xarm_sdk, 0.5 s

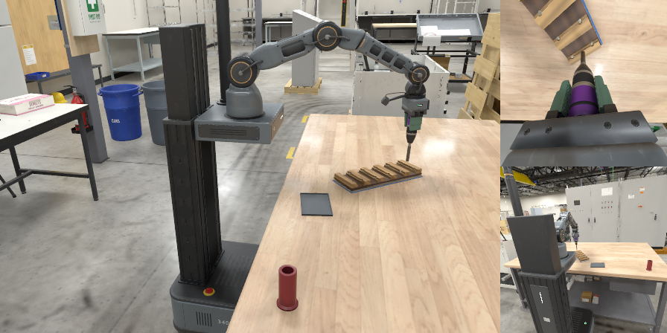R 672 70 187, 5 2 -100, -26 97 0, 36. Base. Camera 436 -1422 616, -23 90 -38, 97 24 -3
arm.set_servo_cartesian([672.4, 69.9, 186.8, 179.7, 3.2, -165.0])
arm.set_gripper_position(324)
base.move(0.0, 0.0, 0.0)

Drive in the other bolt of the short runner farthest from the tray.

arm.set_servo_cartesian([689.4, 50.3, 186.7, 179.8, 3.3, -165.0])
arm.set_gripper_position(228)
